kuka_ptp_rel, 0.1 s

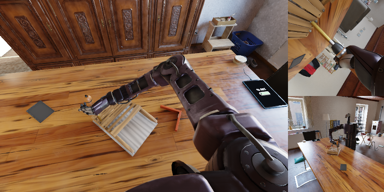R joints 78 22 -126 76 -138 -40 118, 523 88 189, 65 76 -9, -76 63 -16, 0, tips 16 59 94, 17 63 105, 4 35 101, -10 50 101, -20 76 91. Torso joints 736. Base. Head -24 53. Camera 119 -32 689, 55 -24 -80, -41 -91 0

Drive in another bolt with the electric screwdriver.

PTP_REL {A1 -0.14, A2 -0.12, A3 -0.04, A4 -0.28, A5 -0.03, A6 -0.13, A7 0.02}
SET_thumb({thumb_x -1.0, thumb_y -2.0, thumb_z 2.0})
SET_middle({middle_x 0.0, middle_y 1.8, middle_z 1.7})
SET_little({little_x 5.7, little_y 2.2, little_z -2.0})
